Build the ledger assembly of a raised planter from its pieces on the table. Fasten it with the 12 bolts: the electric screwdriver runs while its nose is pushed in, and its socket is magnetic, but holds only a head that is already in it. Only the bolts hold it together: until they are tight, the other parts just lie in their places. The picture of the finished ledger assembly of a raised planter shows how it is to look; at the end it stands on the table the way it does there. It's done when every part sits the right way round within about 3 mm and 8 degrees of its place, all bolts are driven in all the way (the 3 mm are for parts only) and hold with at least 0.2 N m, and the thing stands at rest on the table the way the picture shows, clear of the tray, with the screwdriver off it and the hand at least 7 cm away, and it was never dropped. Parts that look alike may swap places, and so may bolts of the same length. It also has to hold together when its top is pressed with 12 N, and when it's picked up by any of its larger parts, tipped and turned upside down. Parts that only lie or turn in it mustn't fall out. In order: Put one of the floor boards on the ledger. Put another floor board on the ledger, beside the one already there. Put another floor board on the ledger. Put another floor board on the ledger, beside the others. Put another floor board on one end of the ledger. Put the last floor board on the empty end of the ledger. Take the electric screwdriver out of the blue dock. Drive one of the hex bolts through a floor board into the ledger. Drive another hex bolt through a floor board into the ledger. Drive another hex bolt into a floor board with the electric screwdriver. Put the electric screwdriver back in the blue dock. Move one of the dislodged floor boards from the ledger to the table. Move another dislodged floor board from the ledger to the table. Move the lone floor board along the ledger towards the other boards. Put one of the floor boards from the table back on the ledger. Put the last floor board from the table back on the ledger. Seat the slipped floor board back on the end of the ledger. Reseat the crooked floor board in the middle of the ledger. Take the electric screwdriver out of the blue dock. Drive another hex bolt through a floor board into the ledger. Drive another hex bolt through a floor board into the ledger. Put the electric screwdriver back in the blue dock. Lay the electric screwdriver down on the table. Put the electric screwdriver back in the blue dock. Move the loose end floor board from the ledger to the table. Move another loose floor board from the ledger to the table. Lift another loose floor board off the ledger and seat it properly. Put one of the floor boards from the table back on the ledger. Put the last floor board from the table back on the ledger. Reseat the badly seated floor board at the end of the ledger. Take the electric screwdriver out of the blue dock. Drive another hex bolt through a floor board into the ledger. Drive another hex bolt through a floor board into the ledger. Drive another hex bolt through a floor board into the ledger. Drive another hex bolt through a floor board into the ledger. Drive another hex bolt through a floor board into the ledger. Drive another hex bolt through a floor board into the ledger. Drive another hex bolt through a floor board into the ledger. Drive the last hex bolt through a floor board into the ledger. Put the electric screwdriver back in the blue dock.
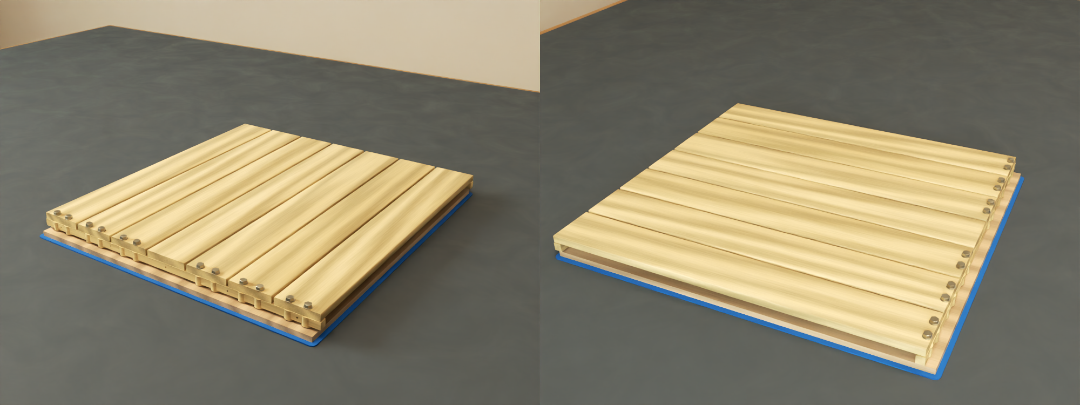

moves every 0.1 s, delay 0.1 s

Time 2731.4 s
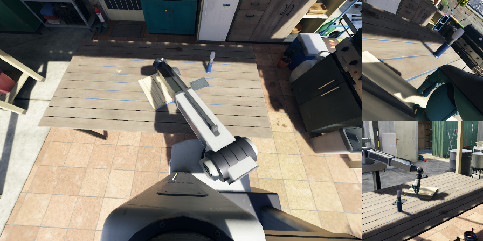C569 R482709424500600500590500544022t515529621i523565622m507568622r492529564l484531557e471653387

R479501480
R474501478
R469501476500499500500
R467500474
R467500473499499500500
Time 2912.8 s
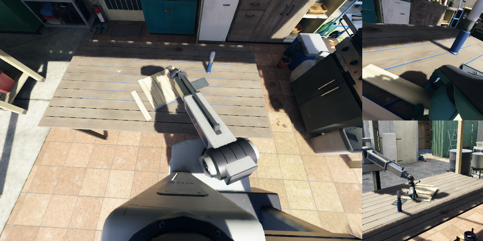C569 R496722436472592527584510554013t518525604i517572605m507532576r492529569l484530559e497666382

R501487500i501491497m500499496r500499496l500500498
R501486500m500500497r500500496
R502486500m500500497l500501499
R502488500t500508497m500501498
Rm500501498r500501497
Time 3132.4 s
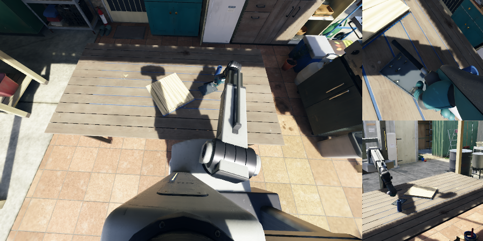C569 R574705400508593465466536587000t536564602i519531573m505529574r492526570l480527570e577643371

R501502481491515502500
R499502480491516503500
R498502481491516503500
R498501482491516503500
R498499483490516502500
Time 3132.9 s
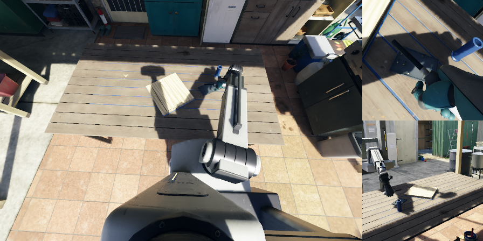C569 R573706388490586450490549586000t536564602i519531574m505529574r492526570l480527570e578644366

R497498483490516502500
R495498483491516503500
R493499483491516503500l502501476
R491499484491515503500
R491498485491515503500
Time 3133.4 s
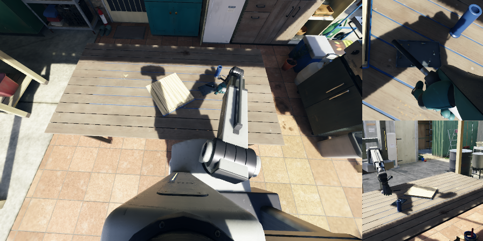C569 R570705378468575442512564576000t536564602i519531574m505529574r492526569l480527570e578644362

R491497486491516502500
R491497488491516502500
R489497489491516503500
R489497490491516503500
R489498491491515503500
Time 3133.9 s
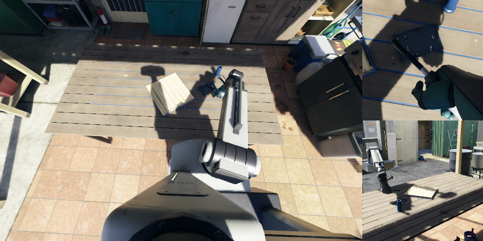C569 R562704370445562444530578555000t536564602i519531574m505529574r492526569l480527570e577645358

R488499492491515503500
R488501494491516503500
R488502495491516502500
R487502495491516502500
R487503495491516503500
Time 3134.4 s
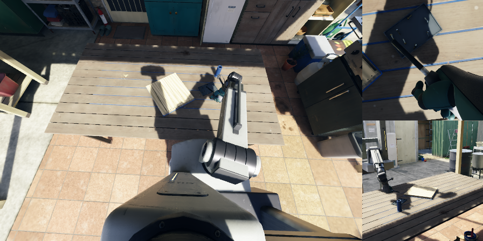C569 R556704367428551453539586533000t536564602i519531574m505529574r492526569l480527570e575647356

R487506497491516503500l502500476
R486508499491516502500
R484509500491516502500
R484510502491516503500
R488512503493513502500
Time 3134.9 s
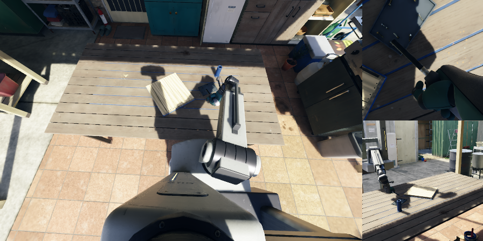C569 R546707366413539469540592505000t536564602i519531574m505529574r492526569l480527570e573654355

R493513503496509501500
R496511503498505500500
R499505502499502500500
Ri501500497
hold
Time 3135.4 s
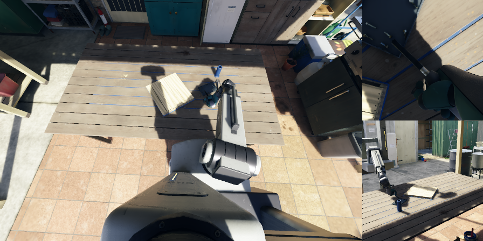C569 R543712368409535478537593495000t536564602i519532573m505529574r492526569l480527570e572658355

hold
hold
Ri501499497
R501500501500500499500
hold
hold
R500499500
Ri501498497
hold
hold
hold
hold
hold
Ri500499496
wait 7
R501500501500499499500
R503501501500498499500
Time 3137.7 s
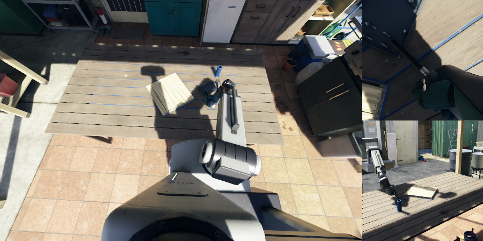C569 R543712368409536478538592495000t536564602i519532573m505529574r492526569l480527570e572658355

R505502502500497499500
R505502502500496500500
R505502502500495500500
R505502502500495499500
R504502502i501499497
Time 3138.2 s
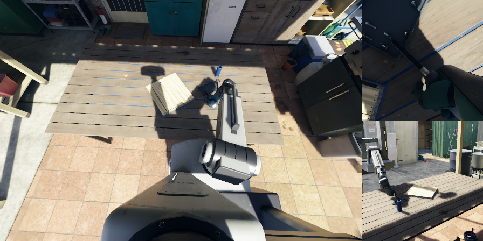C569 R546713368411536471538592498000t536564602i519532573m505529574r492526569l480527570e574659358

hold
R501500500
R501500500l501500477
R501501500
R501502501
hold
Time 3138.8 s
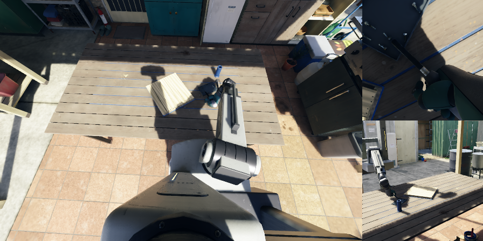C569 R546714368412537470539592498000t536564602i519532573m505529574r492526569l480527570e574660358

R500502501l502501477
R500502501
R501502501
R501501500
R500500501
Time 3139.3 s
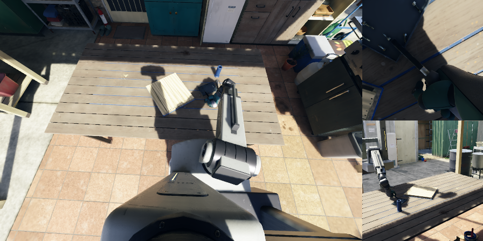C569 R547715368412537470539592498000t536564602i519532573m505529574r492526569l480527570e574661358

R501499501i501498497
Rr499502481
Rl502501476
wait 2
R500500500i501499497
hold
Rr500503482
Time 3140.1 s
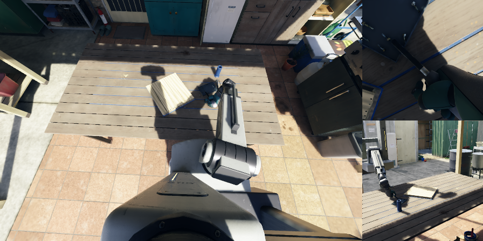C569 R547715368412537470539592498000t536564602i519532573m505529574r492526569l480527570e574661358

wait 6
Ri500500496
hold
Rl501500477
hold
Ri501499497
hold
Rl502501477
hold
hold
hold
hold
R500500501
R499500502
R498499503
R498499504
R502500504499497500500
R508500503499491500500
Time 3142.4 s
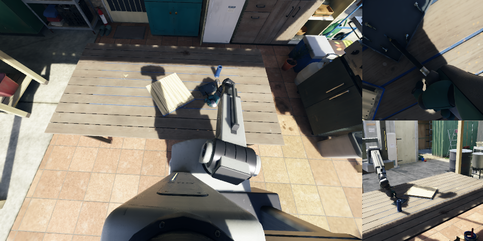C569 R546715369412537469539592498000t536564602i519532573m505529574r492526569l480527570e574661360

R512499503500487500500
R513499503500486499500i501498497
R512499504500486499500
R510499506500487500500
R507500507500491500500
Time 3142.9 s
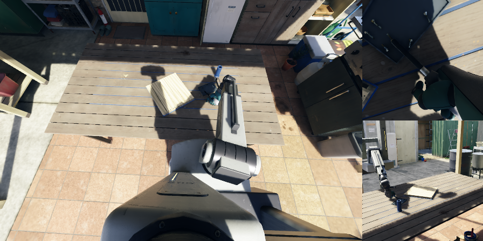C569 R552715370422537450538592507000t536564602i519531574m505529574r492526569l480527570e576661369

R503500506i501499497
R499499504500499499500l502501476
R497499504
R497500505
R497501506
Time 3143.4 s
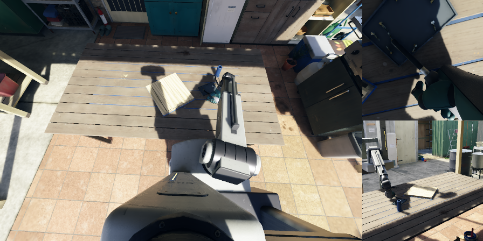C569 R553715372425537445538592509000t536564602i519531574m505529574r492526569l481527570e575661372

R498500505
R499500502
hold
hold
hold
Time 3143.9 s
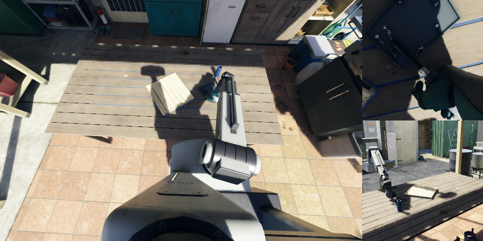C569 R552715374425537445538592510000t536564602i519532573m505529574r492526569l480527570e575662373

hold
hold
hold
hold
Rl501500477
hold
hold
hold
hold
Ri500500497l502501477
hold
Rr499503483
hold
Ri501499497
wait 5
R498499501500502500500
R491499501500508500500r500503482l502501476
R485499501500514500500
R483499501500516500500i501498497
R488500502500512499500
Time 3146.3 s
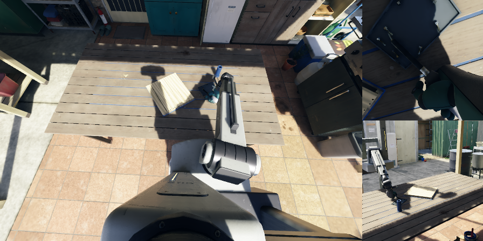C569 R547715374418536456539592504000t536564602i519532573m505529574r492526569l481527570e572661369

R498500504500501499500
R505499506500494500500
R504499507
R500499506
R498499504
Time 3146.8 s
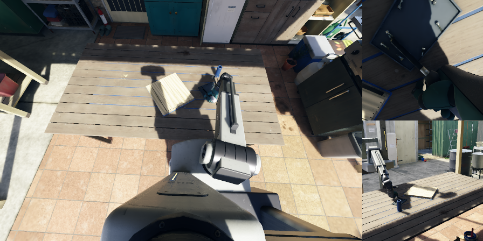C569 R546715377417536457539592503000t536564602i519531574m505529574r492526569l481527570e572661372

R498500505
R498500506i501499497
R498500506
hold
hold
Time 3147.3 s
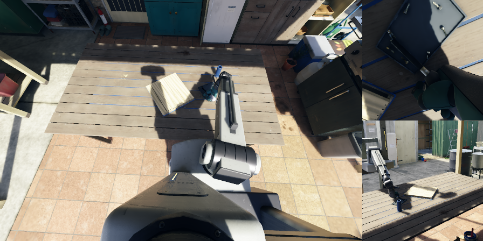C569 R544715379417536457539592503000t536564602i519531574m505529574r492526569l481527570e571662374

R501499500
hold
hold
Rl501500477
hold
hold
hold
hold
Rl502501477
hold
hold
hold
hold
hold
Ri500500497
hold
Rl502501476
hold
Ri501499497
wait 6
Ri501498497
hold
hold
hold
Rl501500477
hold
hold
hold
hold
Rl502501477
hold
hold
R501499498i501499497
R502497497
R502493498
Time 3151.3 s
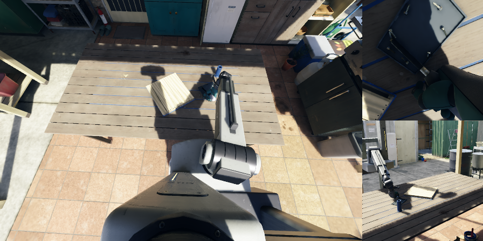C569 R545715378417536458539592503000t536564602i519531574m505529574r492526569l480527570e572661373

R499490499501502500500
R493487500501507500500
R489487501500512500500
R486490503500516500500
R485493505500519501500
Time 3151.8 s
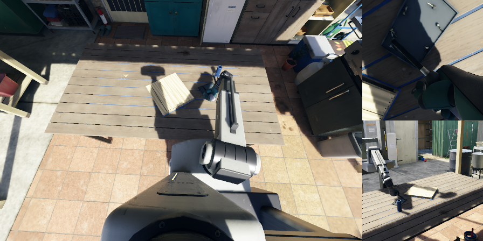C569 R541709379412536469539592499000t536564602i519531574m505529574r492526569l480527570e569656368

R485494507500520501500
R486495508500519501500
R487496509501519501500
R488497511501519501500
R488497513500519501500l502501476
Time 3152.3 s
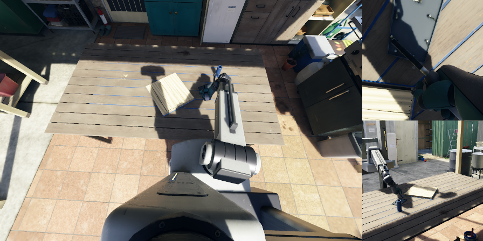C569 R533707384406534502534593486000t536564602i519531574m505529574r492526569l480527570e565654360

R488497515500519501500
R490499516500519500500
R491500517500519500500
R492500518500520501500
R493501518501519501500
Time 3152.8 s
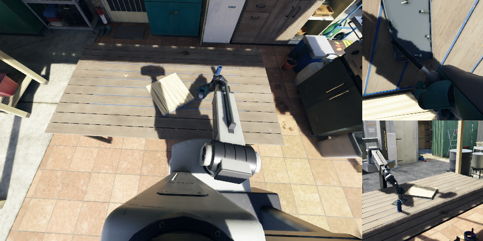C569 R527706394412532535525594475000t536564602i519531574m505529574r492526569l481527570e558654357

R495503518501519501500i500500496
R496504519500519500500
R496505520500520500500
R496507519500518501500
R497509516500514501500i501499497
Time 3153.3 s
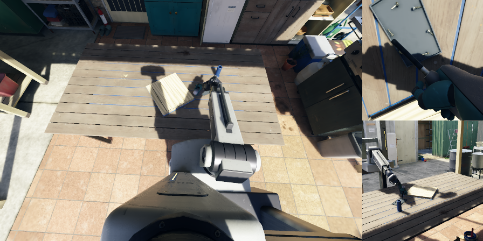C569 R524708405429530564513594469000t536564602i519532573m505529574r492526569l481527570e551657356

R499509512500510500500
R500505506
Rl501500477
R501499500499501499500
Rr499503482
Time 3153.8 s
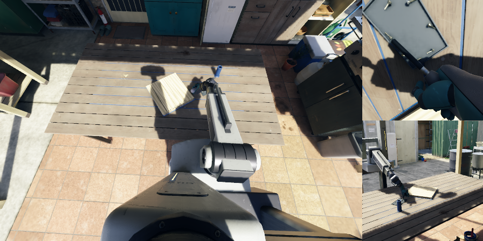C569 R524711409438530572508594468000t536564602i519532573m505529574r492526569l480527570e549659357

hold
R501500501
Ri501498497l502501477
hold
hold
Ri501499497
hold
hold
hold
hold
hold
Rr500503482
hold
hold
hold
hold
hold
hold
hold
Rl502501476
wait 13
R500501502499501500500
R499502504500502500500
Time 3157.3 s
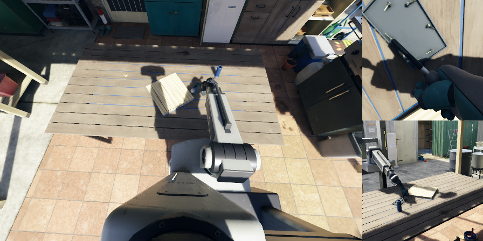C569 R524711410438530573508594468000t536564602i519531574m505529574r492526569l481527570e549659358

R499502505500503500500l502500477
R499502505500504500500
R499502505499504500500
R500502505499503500500
R500502504500503500500
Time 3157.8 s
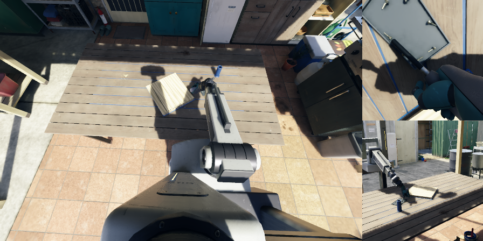C569 R523712412443530576506594467000t536564602i519531574m505529574r492526569l480527570e547660359

R500503504500504500500
R500502505500504500500
R500502504
hold
R501501501i500500497l501500477
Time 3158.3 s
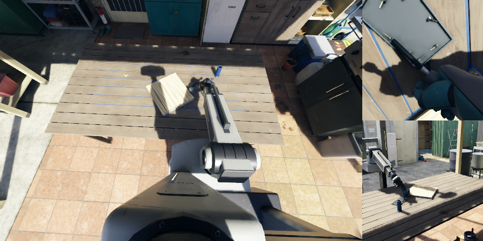C569 R523713414446529579504595468000t536564602i519531574m505529574r492526569l480527570e545661359

R501502501
hold
hold
R501501500l502501477
Ri501499498
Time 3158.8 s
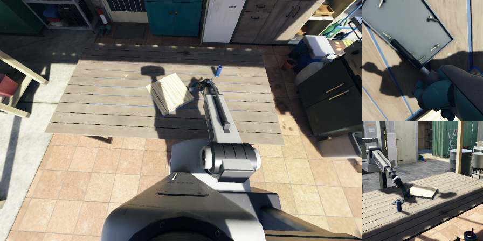C569 R523714415446529579504595468000t536564602i519532573m505529574r492526569l480527570e545662359

R501501500
R501500500
hold
hold
hold
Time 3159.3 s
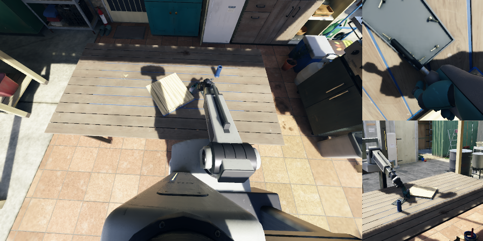C569 R523714414447529579504595468000t536564602i519532574m505529574r492526569l480527570e545662359

hold
hold
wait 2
Ri501498498
hold
hold
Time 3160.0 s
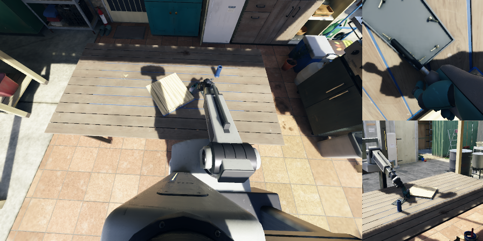C569 R523714414447529579504595468000t536564602i519531574m505529574r492526569l481527570e545662359

Ri501500499
hold
Ri500500499
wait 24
R500499501499500501500
R501499501
R502500501499499501500
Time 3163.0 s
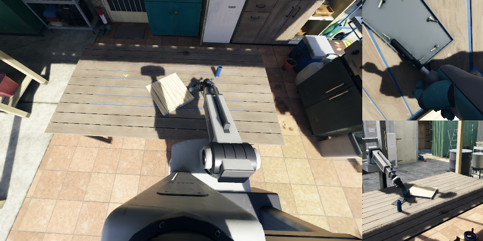C569 R523714415446529579504594467000t536564602i519532574m505529574r492526569l481527570e546662360

R503500502
R503499503
R503500503
R505500503
R506500504
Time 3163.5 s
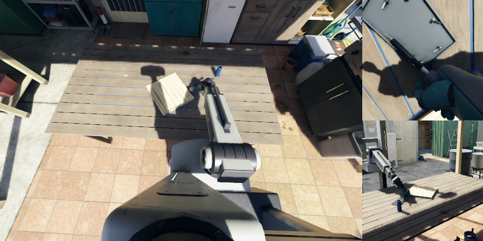C569 R525714416446529579504594467000t536564602i519532574m505529574r492526569l481527570e547662361

R506500504
R506500505
R507500505r499503482
R507500505
R506500505
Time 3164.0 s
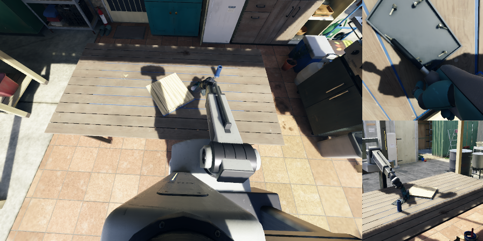C569 R528714418446529579504594467000t536564602i519532574m505529574r492526569l481527570e550662363

R504500504
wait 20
Rr500503483
hold
hold
hold
hold
hold
hold
hold
hold
hold
hold
hold
Rr499502483
hold
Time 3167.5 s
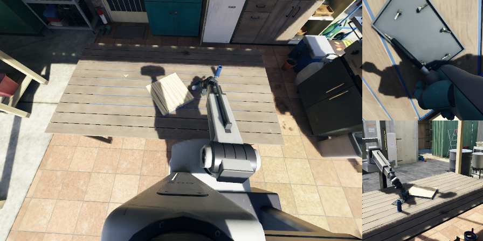C569 R529714419446529579503594467000t536564602i519532574m505529574r492526569l481527570e551662364

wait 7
R499498500
R498496499
R498494498
R499493497499499499500
R499495496496497497500
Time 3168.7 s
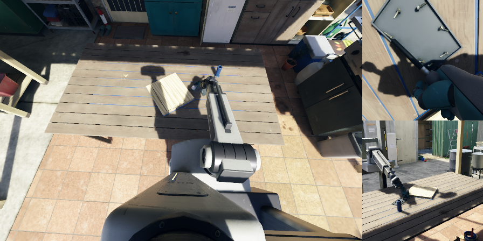C569 R528712418446530578504594467000t536564602i519532574m505529574r492526569l481527570e550660363

R499499495493496496500
R498503496492497496500
R498504497493497496500
hold
Ri501499499
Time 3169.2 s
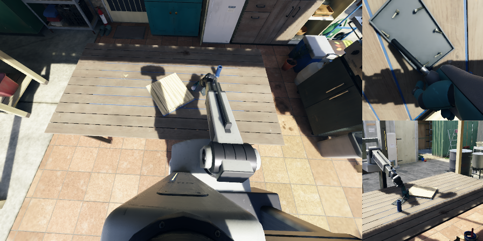C569 R527713415444541572512590458000t536564602i519532574m505529574r492526569l481527570e548658366

R500500500
hold
hold
hold
hold
Ri501499498l501500477
hold
hold
hold
hold
hold
Rl502501477
hold
hold
Rr500503483
Ri501499497
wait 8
Ri500498497
hold
hold
hold
hold
Ri501499497
hold
hold
hold
Rr499502482
hold
hold
Ri501500497
hold
R501499500499500499500
R503494498497497497500
R504489495494494495500
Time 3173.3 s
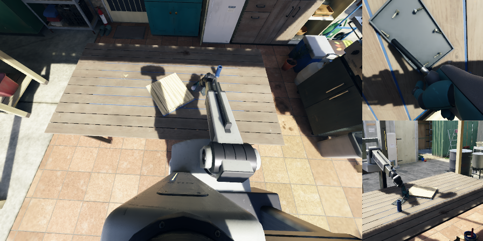C569 R527713415443543570514589457000t536564602i519532573m505529574r491526569l481527570e548656366

R507488493491491493500
R509490491489489492500
R511493490488488491500r500503482
R512495490488488491500
R514495489488488491500i501499497
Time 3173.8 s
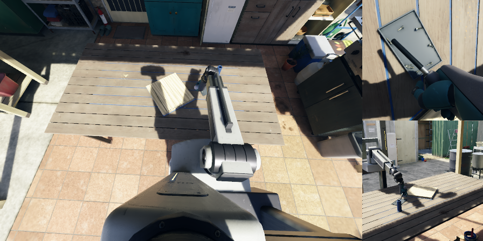C569 R532709409439563548536576446000t536564602i519532573m505529574r492526569l481527570e549648373

R516497488488488491500
R516498489488487491500
R516498490488487491500
R516497489488488490500
R516497488488488490500
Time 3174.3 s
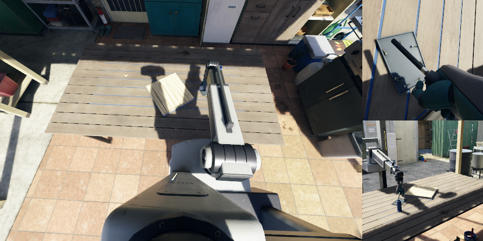C569 R540708401443580519560556443000t536564602i519532573m505529574r492526569l481527570e549645380

R516497489488488491500
R518498490488488491500i500498497
R519498491488488491500
R518497491488488490500
R517497492488487490500
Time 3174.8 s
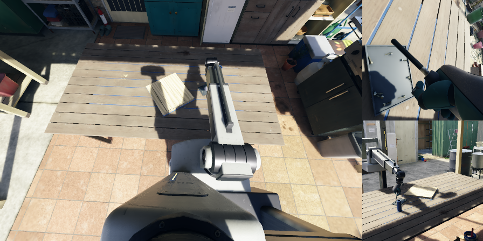C569 R550707394456589490579533449000t536564602i519531574m505529574r492526569l481527570e548646386

R516498493488487491500i501499497
R515498493489488491500
R513499494490490491500
R508500497493494495500
R503500499497497498500
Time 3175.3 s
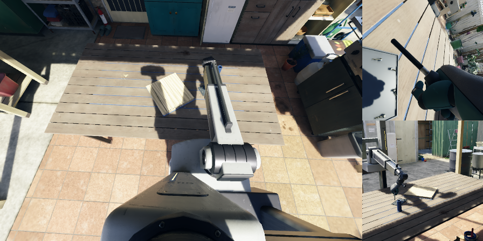C569 R558706390472590467591513461000t536564602i519531574m505529574r492526569l481527570e545649390

R501500500
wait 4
Ri501500497
hold
R501499501501500500500
hold
hold
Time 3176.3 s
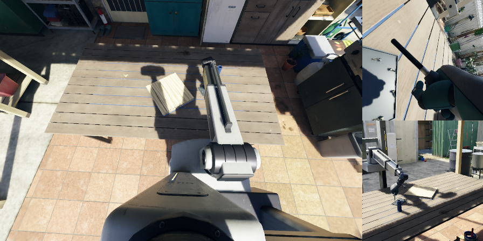C569 R558706390473591467592513462000t536564602i519532573m505529574r492526569l481527570e545650390

R500499500
hold
Ri501499497
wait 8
Rr499502482
Rl501500477
Ri501498497
hold
hold
hold
hold
Rl502501477
hold
hold
Ri501499497
Rr500503482
hold
hold
hold
hold
Ri500500497
hold
R501499500
R505495497497496500500
R510490494493490499500i501499497
R512488493491487499500
